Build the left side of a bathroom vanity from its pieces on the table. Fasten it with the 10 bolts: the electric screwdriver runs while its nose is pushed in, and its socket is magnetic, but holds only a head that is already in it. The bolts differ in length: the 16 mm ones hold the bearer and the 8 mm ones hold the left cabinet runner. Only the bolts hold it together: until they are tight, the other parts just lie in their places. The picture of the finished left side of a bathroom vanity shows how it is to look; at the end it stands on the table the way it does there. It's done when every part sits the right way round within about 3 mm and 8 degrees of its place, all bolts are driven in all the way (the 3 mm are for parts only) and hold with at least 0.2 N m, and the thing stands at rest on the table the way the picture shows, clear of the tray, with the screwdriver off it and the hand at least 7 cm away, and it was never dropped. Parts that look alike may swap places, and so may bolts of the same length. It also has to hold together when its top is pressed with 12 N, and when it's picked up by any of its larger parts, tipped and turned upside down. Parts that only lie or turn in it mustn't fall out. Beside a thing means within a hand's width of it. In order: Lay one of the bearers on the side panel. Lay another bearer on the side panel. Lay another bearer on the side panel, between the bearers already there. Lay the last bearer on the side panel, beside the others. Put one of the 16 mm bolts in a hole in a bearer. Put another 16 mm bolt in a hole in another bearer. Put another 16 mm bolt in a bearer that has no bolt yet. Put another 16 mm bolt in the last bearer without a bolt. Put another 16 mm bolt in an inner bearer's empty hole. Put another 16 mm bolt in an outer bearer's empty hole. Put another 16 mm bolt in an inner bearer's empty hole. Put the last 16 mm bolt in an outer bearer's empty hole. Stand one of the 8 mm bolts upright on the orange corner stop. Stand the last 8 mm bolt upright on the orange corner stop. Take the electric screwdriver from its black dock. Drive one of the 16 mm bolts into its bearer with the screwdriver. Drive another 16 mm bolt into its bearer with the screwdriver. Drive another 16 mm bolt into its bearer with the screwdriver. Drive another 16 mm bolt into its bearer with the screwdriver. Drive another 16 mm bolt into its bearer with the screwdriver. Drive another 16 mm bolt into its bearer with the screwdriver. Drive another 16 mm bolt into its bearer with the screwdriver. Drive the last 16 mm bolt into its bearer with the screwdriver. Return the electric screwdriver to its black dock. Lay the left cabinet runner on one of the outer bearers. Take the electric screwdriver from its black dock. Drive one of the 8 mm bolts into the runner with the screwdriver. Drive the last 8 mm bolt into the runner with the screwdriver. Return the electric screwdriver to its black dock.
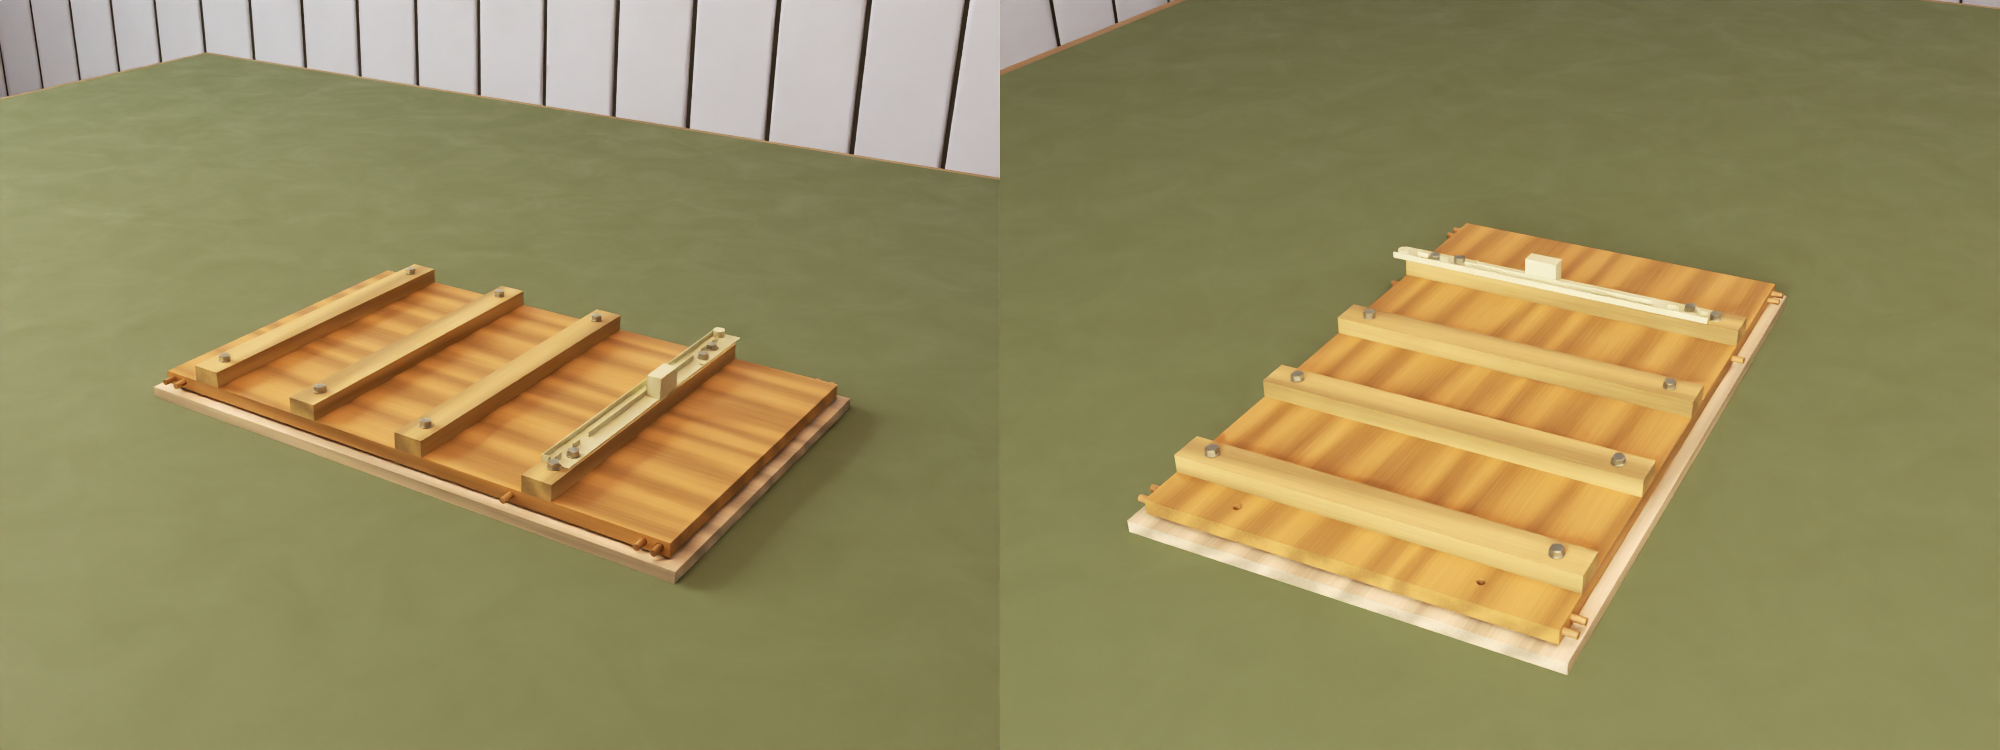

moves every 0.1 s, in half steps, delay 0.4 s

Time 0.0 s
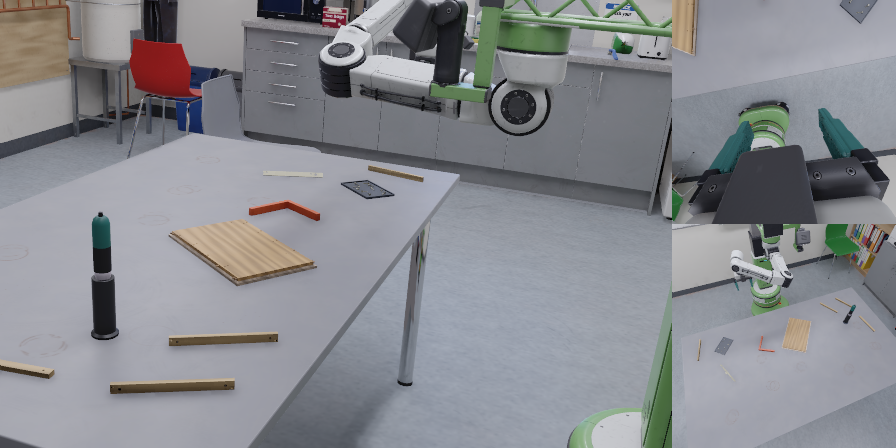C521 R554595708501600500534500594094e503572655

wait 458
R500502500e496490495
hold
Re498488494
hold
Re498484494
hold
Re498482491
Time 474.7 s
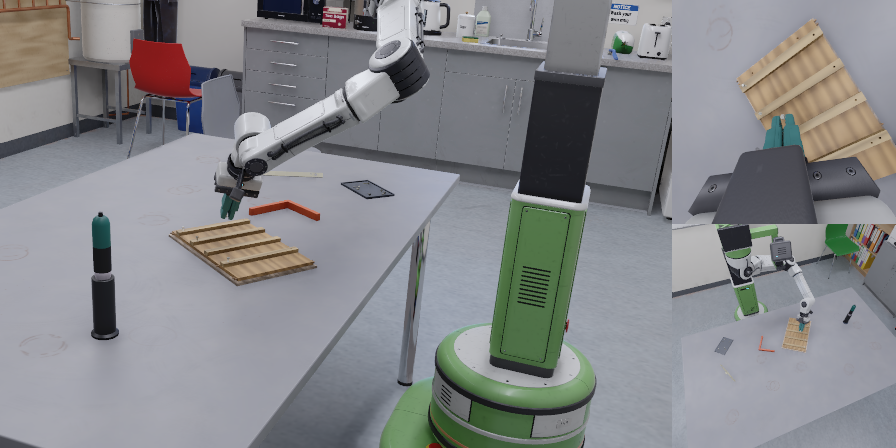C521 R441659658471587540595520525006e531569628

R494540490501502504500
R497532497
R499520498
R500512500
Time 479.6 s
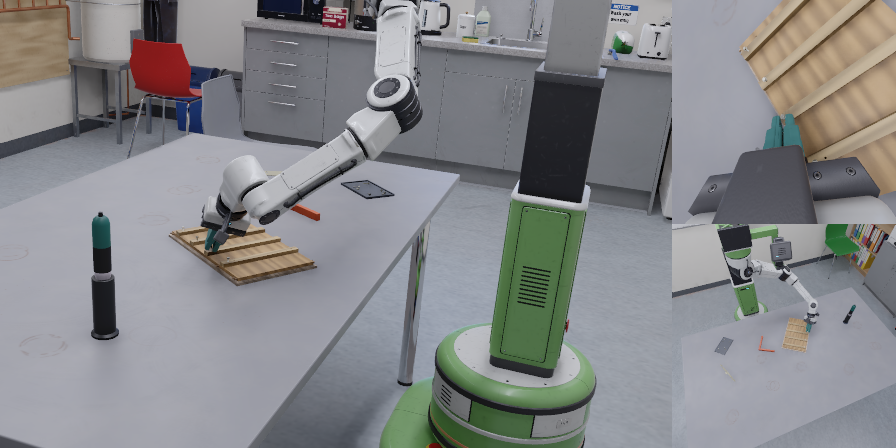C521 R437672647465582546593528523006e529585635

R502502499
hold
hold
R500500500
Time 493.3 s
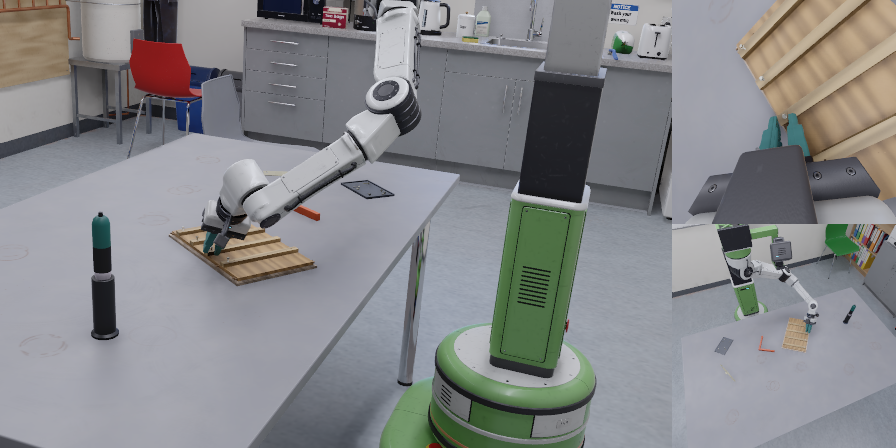C521 R437674647465582546593528523014e529586636

hold
hold
hold
hold
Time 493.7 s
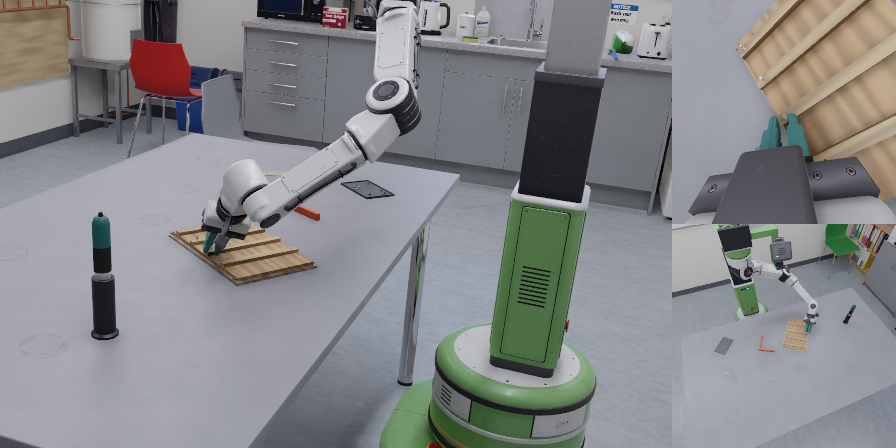C521 R437674647465582546593528523014e529586636

hold
hold
hold
hold
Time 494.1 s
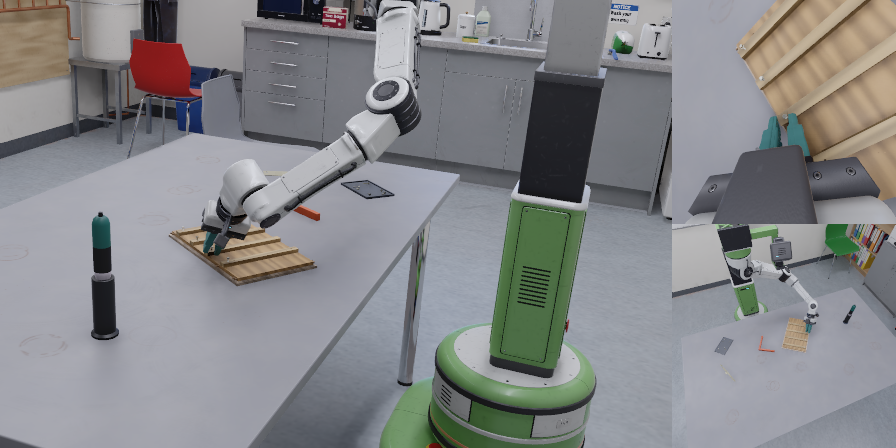C521 R437674647465582546593528523014e529586636

hold
hold
hold
hold
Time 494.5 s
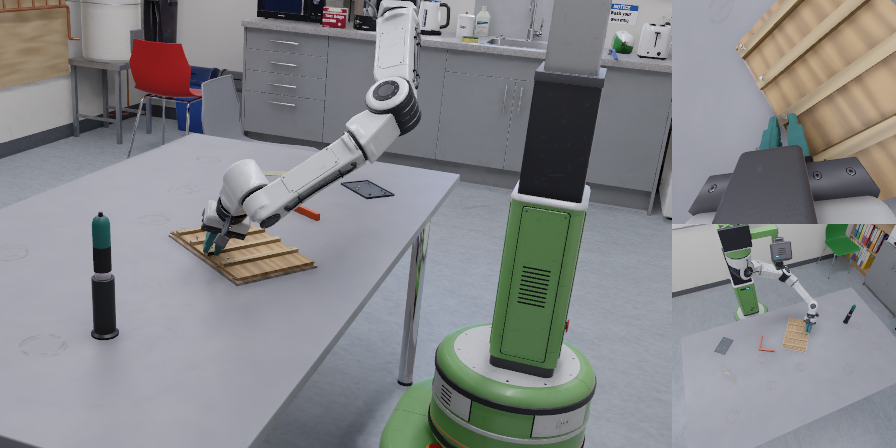C521 R437674647465582546593528523014e529586636

hold
hold
hold
hold
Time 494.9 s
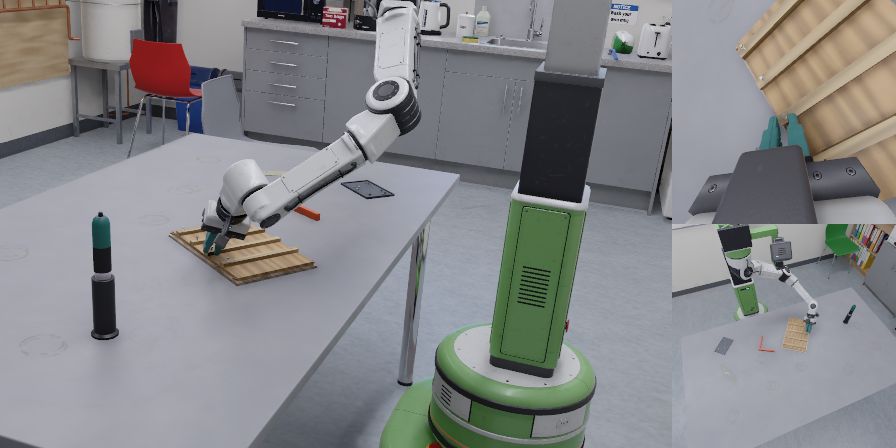C521 R437674647465582546593528523014e529586636

hold
hold
hold
hold
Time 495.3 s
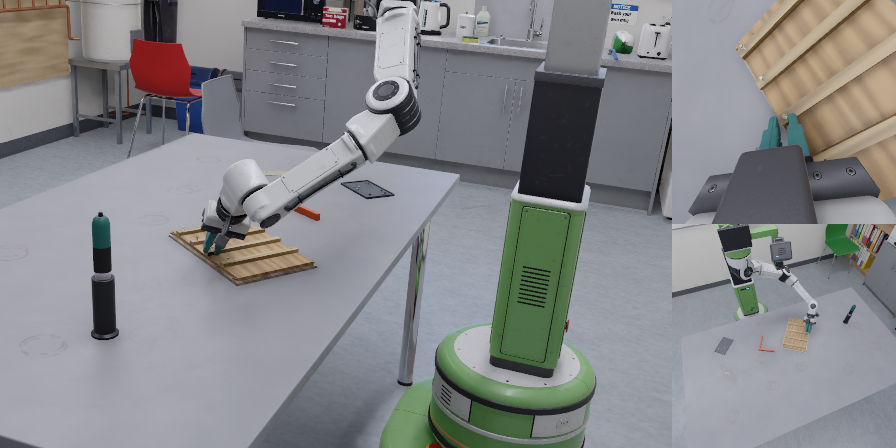C521 R437674647465582546593528523014e529586636

hold
hold
hold
hold
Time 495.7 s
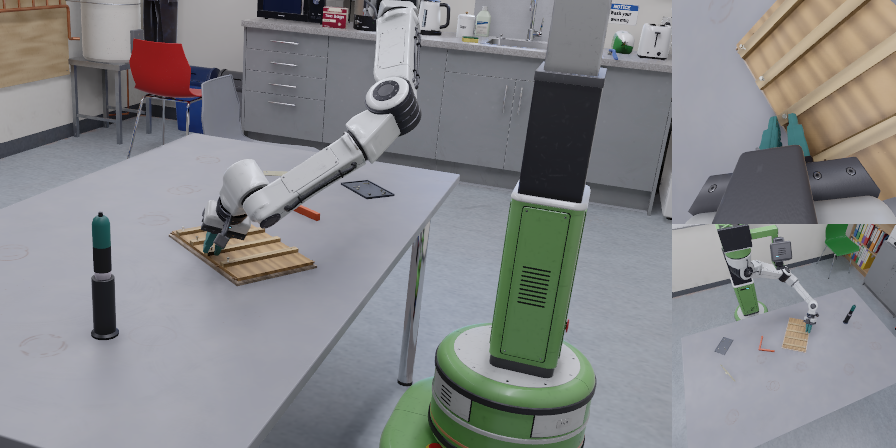C521 R437674647465582546593528523014e529586636

hold
hold
hold
hold
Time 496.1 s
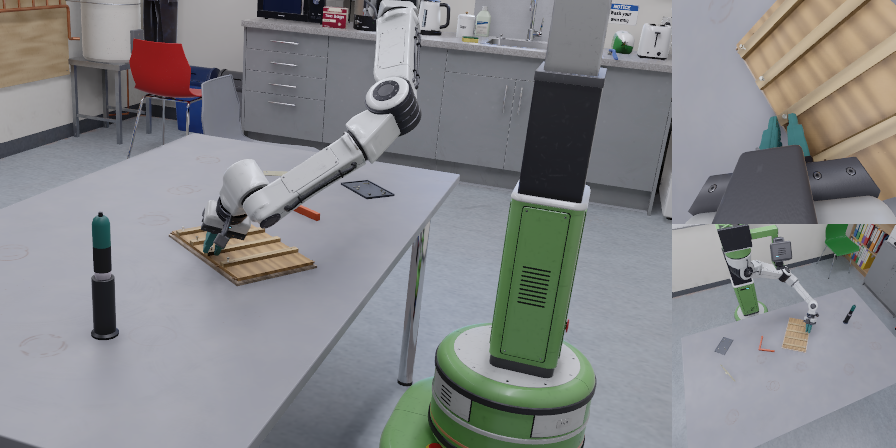C521 R437674647465582546593528523014e529586636

hold
hold
hold
hold
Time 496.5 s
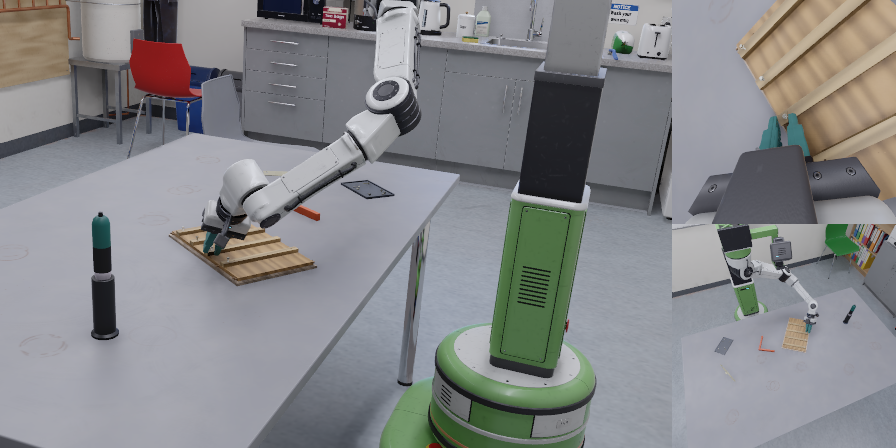C521 R437674647465582546593528523014e529586636

hold
hold
hold
hold
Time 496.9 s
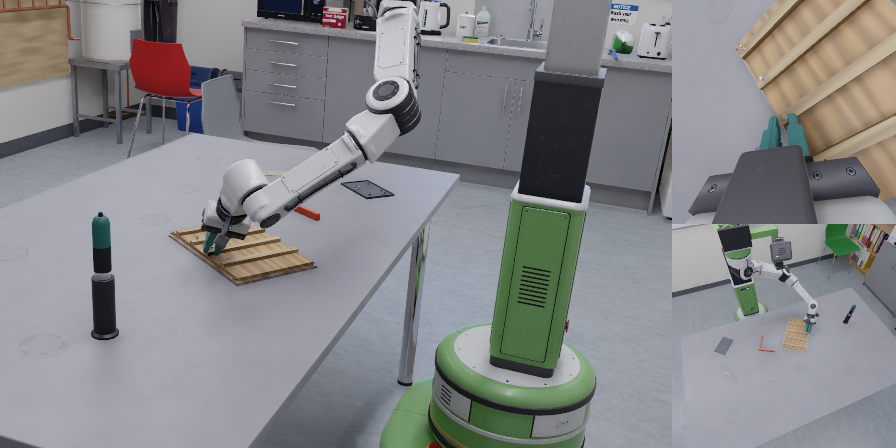C521 R437674647465582546593528523014e529586636

hold
hold
hold
hold
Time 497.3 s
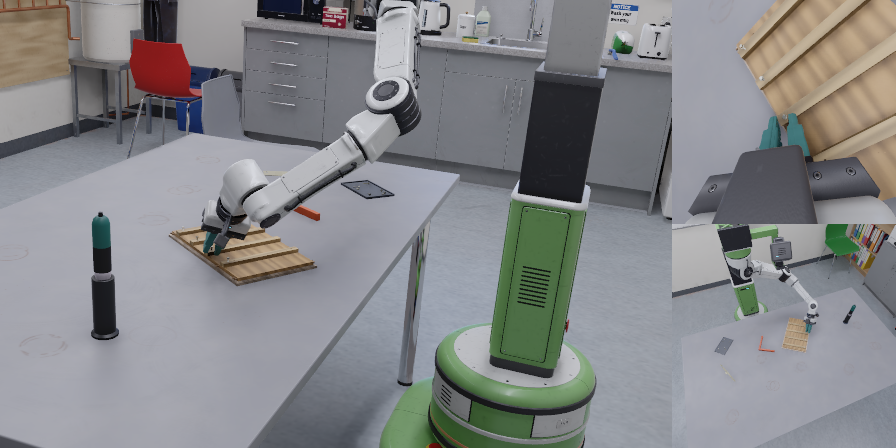C521 R437674647465582546593528523014e529586636

hold
hold
hold
hold
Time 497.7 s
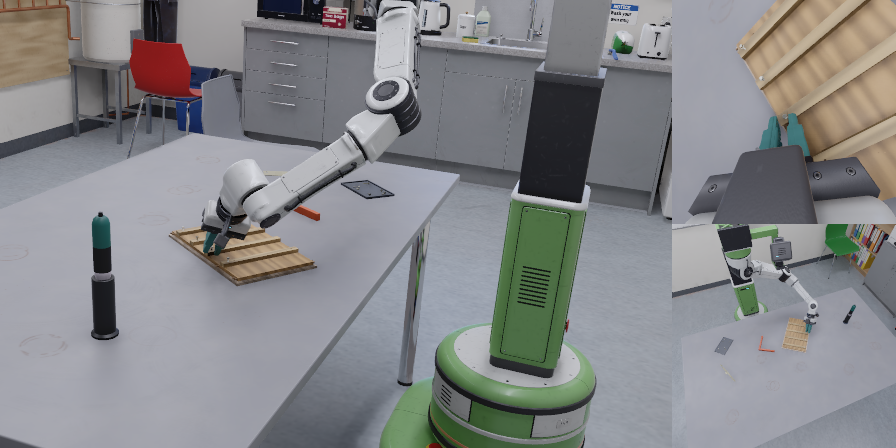C521 R437674647465582546593528523014e529586636

hold
hold
hold
hold
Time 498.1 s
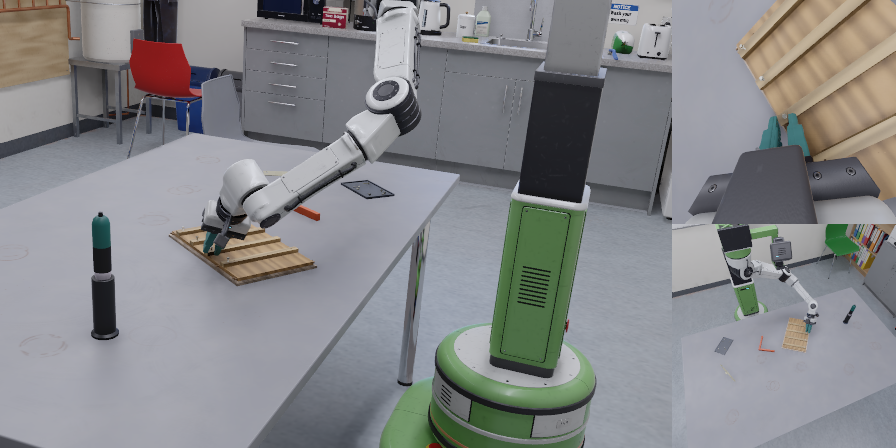C521 R437674647465582546593528523014e529586636

hold
hold
hold
hold
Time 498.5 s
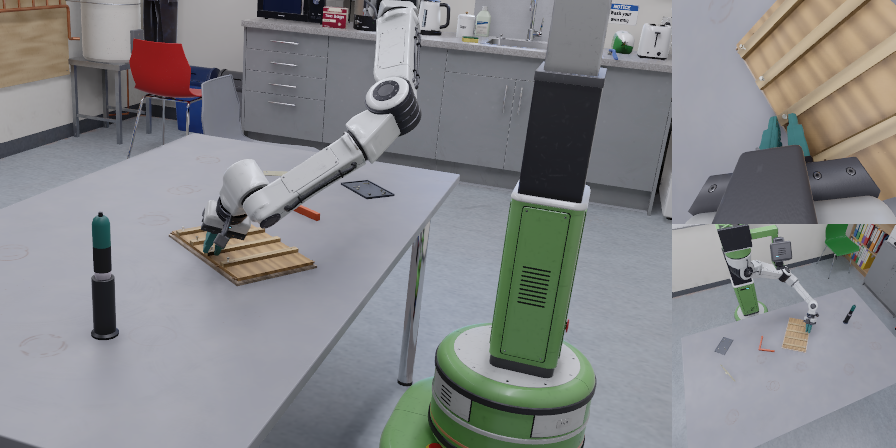C521 R437674647465582546593528523014e529586636

hold
hold
hold
hold
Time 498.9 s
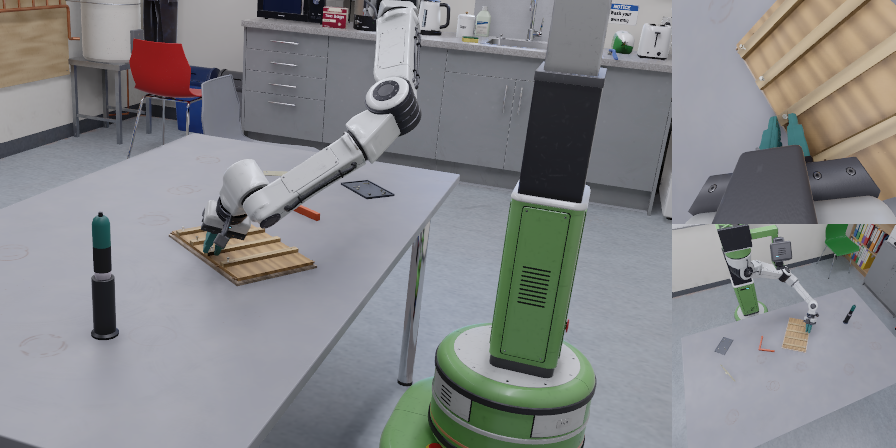C521 R437674647465582546593528523014e529586636

hold
hold
hold
hold
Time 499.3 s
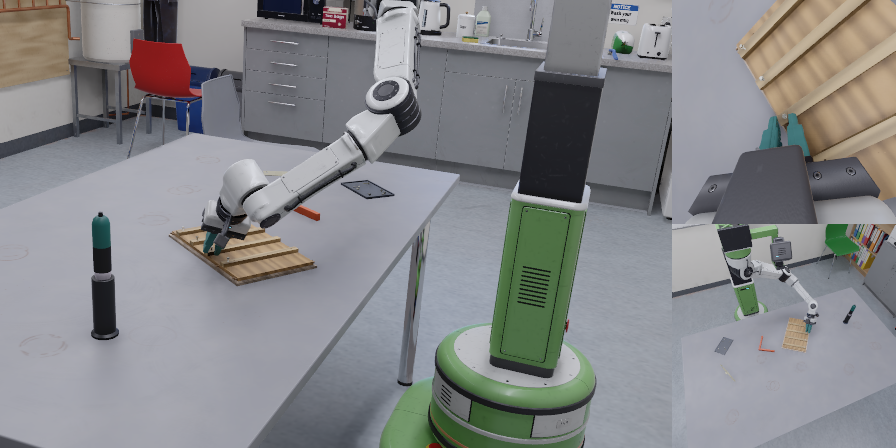C521 R437674647465582546593528523014e529586636

hold
hold
hold
hold
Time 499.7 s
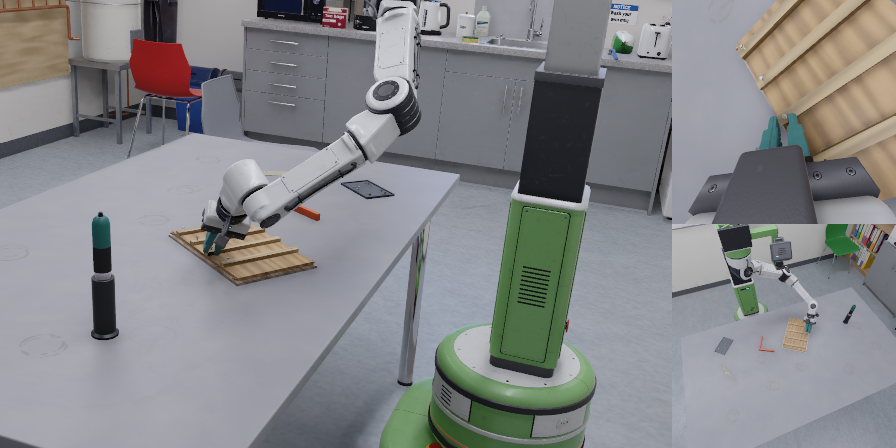C521 R437674647465582546593528523014e529586636

hold
hold
hold
hold
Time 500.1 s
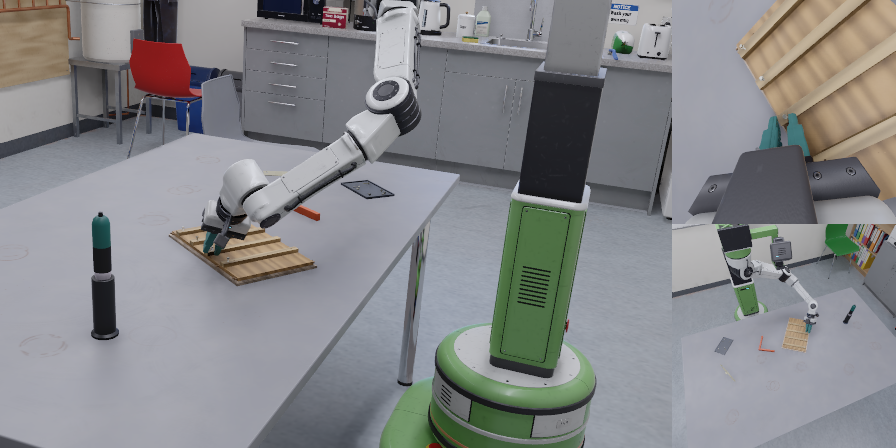C521 R437674647465582546593528523014e529586636

hold
hold
hold
hold
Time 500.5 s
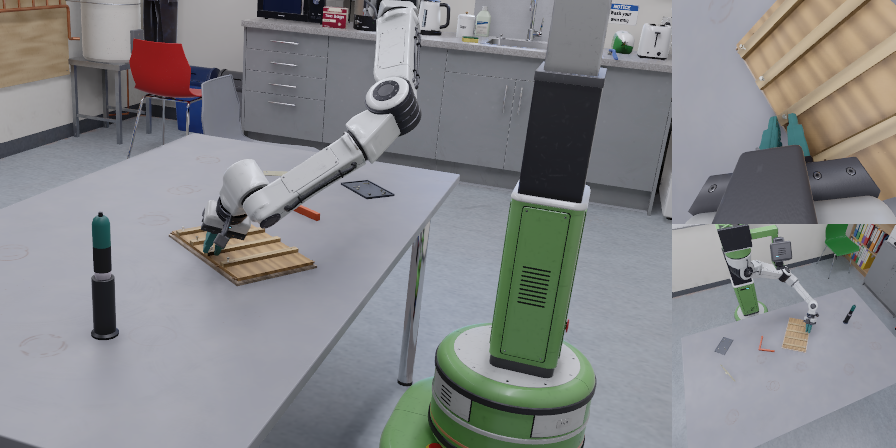C521 R437674647465582546593528523014e529586636

hold
hold
hold
hold
